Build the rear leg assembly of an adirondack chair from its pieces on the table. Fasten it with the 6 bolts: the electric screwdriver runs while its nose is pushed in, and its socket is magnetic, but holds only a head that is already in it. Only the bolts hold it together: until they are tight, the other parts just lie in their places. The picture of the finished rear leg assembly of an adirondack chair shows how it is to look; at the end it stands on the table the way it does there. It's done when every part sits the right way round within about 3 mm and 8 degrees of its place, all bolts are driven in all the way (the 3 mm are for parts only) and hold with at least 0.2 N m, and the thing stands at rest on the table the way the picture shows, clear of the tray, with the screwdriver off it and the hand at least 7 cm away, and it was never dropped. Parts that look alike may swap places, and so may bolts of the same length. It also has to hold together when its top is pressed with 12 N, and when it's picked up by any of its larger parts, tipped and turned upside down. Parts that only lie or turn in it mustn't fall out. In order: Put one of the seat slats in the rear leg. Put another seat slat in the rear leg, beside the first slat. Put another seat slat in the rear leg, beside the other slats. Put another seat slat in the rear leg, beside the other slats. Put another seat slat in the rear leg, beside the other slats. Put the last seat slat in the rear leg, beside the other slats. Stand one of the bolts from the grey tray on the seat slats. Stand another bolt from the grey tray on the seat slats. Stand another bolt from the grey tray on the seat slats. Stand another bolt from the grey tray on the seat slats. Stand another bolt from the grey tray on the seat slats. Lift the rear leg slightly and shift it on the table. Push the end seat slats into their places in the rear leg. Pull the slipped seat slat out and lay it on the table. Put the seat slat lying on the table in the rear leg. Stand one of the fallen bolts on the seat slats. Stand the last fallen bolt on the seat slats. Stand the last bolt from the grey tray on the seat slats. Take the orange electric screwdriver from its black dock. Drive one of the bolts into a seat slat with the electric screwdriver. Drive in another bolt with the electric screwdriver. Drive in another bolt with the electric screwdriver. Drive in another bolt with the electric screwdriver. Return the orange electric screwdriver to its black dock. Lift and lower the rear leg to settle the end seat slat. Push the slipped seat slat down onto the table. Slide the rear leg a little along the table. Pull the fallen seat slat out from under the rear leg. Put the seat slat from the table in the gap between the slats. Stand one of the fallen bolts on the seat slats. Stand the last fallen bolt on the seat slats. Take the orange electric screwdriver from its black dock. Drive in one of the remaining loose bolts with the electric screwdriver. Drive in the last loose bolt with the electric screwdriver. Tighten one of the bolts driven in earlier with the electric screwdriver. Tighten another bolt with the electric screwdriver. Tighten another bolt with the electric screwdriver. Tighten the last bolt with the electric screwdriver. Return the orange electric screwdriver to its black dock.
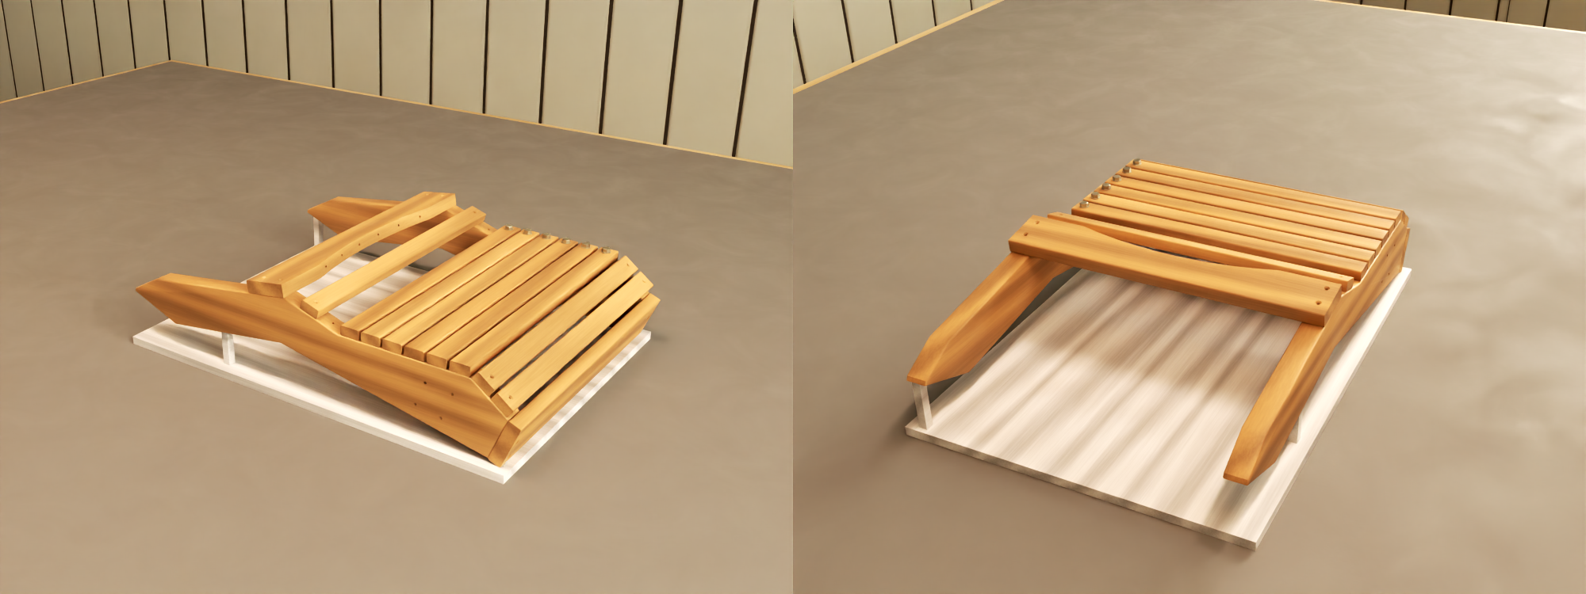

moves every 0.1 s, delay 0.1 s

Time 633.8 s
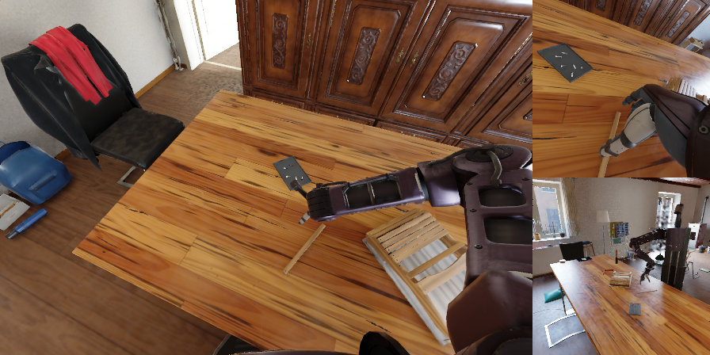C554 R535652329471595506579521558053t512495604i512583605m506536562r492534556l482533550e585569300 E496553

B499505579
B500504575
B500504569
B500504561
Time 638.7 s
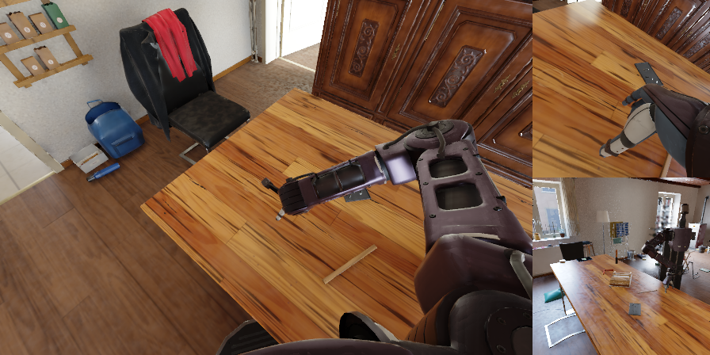C554 R518652333470595500567520571053t512495604i512583605m506536562r492534556l482533550e572569313 E486553

R503503495496492495500
R505504494495490493500e501501499
R506505493494487492500
R508506492493485490500e502503498
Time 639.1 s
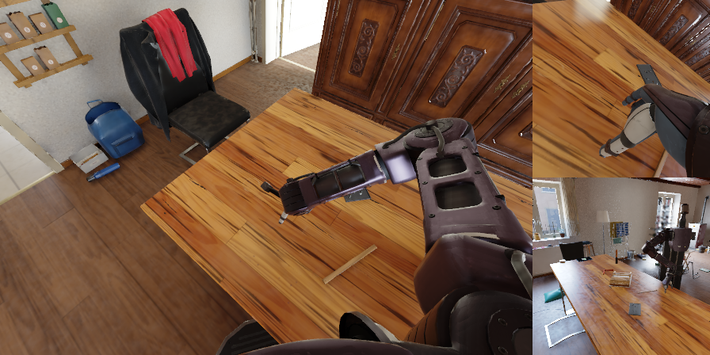C554 R520654331477597493561520577053t512495604i512583605m506536562r492534556l482533550e571569313 E486553

R509507491492482489500
R511507489491481488500e502502499
R513507488490478488500
R514507487488476487500e503501499
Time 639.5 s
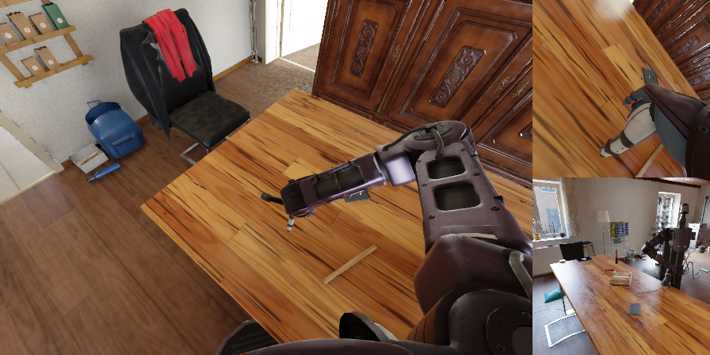C554 R524656328494598480545521587053t512495604i512583605m506536562r492534556l482533550e572570313 E486553

R515506487486473487500
R517506486485472486500e502502498
R518505486484470486500
R520505486482468486500e502503498
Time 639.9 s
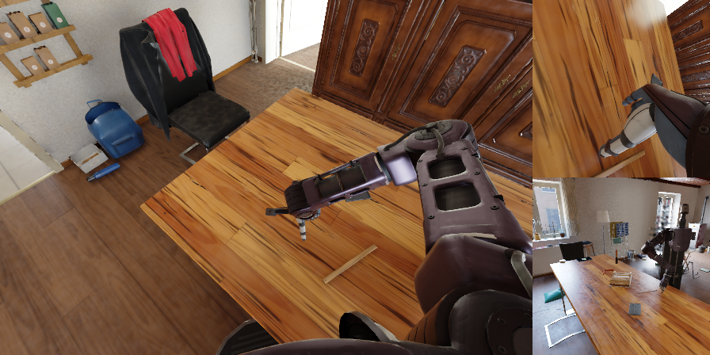C554 R531658322520592466518531593053t512495604i512583605m506536562r492534556l482533550e572570313 E486553

R520505486480467487500
R521504486479466488500e503503498
R521502487478464489500
R522501488476463489500e503503498
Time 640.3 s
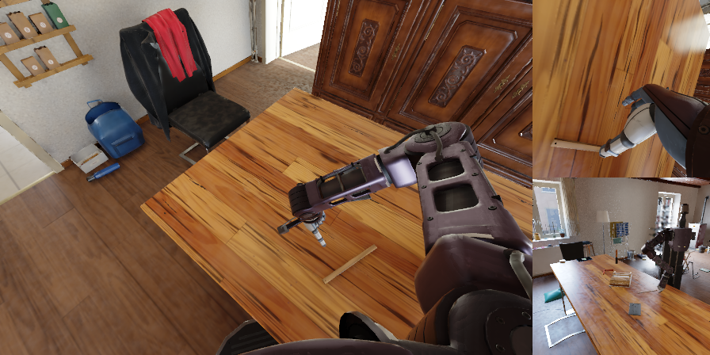C554 R541660317552576460486554583053t512495604i512583605m506536562r492534556l482533550e572570312 E486553

R521500489475463490500
R521500489474463492500e502503498
R520500491473462494500
R520500492473462495500e503502498
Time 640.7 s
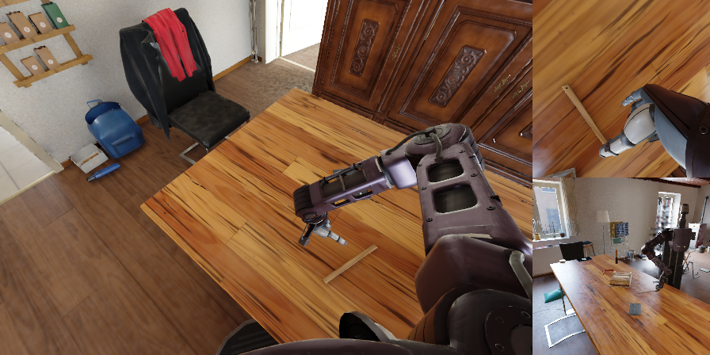C554 R550659314578555472461579547053t512495604i512583605m506536562r492534556l482533550e573571312 E486553

R518500493472462497500
R518500494471463498500e503503498
R516501495471463500500
R515502495471464501500
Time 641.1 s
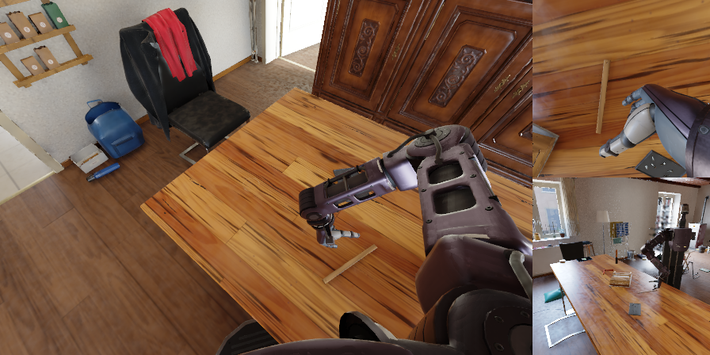C554 R558659312589545496455589492053t512495604i512583605m506536562r492534556l482533550e574571311 E486553

R513502496471465503500
R511502496471466504500e502502498
R510503496472467506500
R509504495473469507500
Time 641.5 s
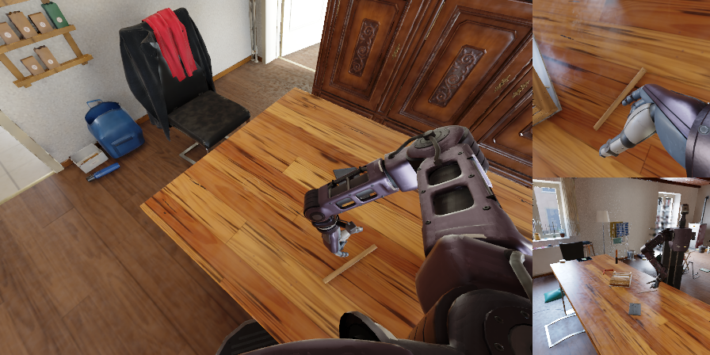C554 R563660312584551519468574440053t512495604i512583605m506536562r492534556l482533550e574572311 E486553

R508505495474471507500
R506505495474472508500
R504505495475473509500
R504505494477475509500
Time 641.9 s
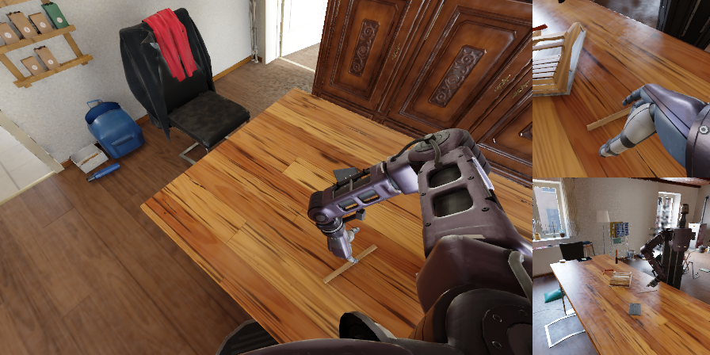C554 R566663311568568529493545411053t512495604i512583605m506536562r492534556l482533550e575573311 E486553

R503505493478478509500
R502505493480480509500
R501504494481481510500
R501504494483483510500
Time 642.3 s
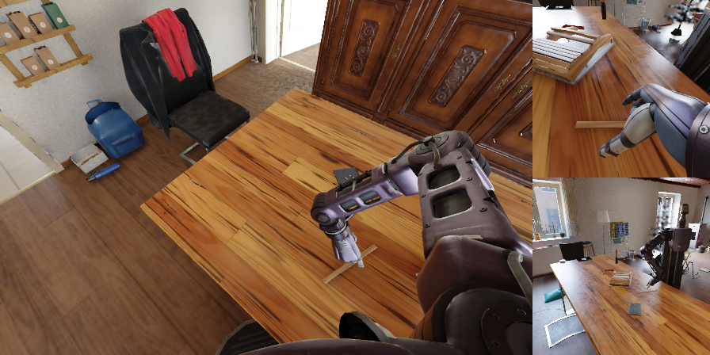C554 R567666309549584524519517403053t512495604i512583605m506536562r492534556l482533550e575573310 E486553

R501503494485485509500
R500503495487487508500
R500502495489488507500
R500502496491490506500
